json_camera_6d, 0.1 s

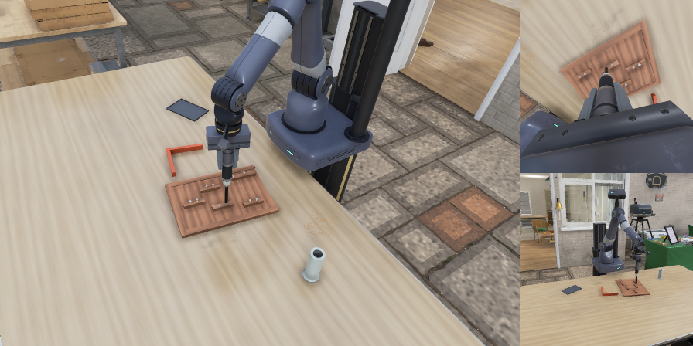R -91 -26 1039, -8 73 68, -97 9 -21, 30. Base. Camera 1641, 8 -73 -68
{"arm": {"position": [-0.091, -0.026, 1.039], "rotation": [0.213, 0.682, -0.700, -0.974, 0.089, -0.210], "gripper": 0.030}, "base": [0.000, 0.000, 0.000]}

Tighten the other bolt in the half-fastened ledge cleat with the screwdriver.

{"arm": {"position": [-0.091, -0.023, 1.043], "rotation": [0.213, 0.681, -0.700, -0.974, 0.089, -0.210], "gripper": 0.001}, "base": [0.000, 0.000, 0.000]}
